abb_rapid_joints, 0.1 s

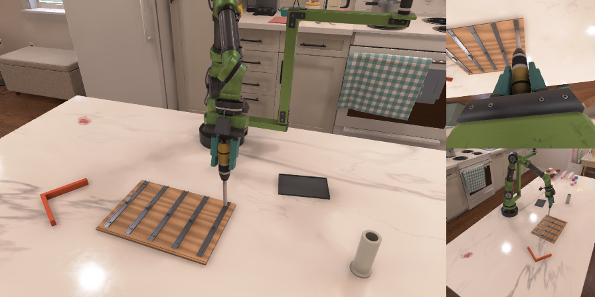R joints -31 4 -7 119 -23 45 18, 371 135 170, 34 1 -94, -3 100 0, 35. Camera 988 351 632, -79 -28 -54, -33 95 -1
MoveAbsJ [-30.7,4.3,-6.8,119.2,-22.7,44.6,18.1], vmax, fine, tool0;
g_MoveTo 34.8;

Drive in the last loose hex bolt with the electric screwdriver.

MoveAbsJ [-32.3,3.4,-6.5,121.4,-26.5,43.7,25.9], vmax, fine, tool0;
g_MoveTo 0.3;
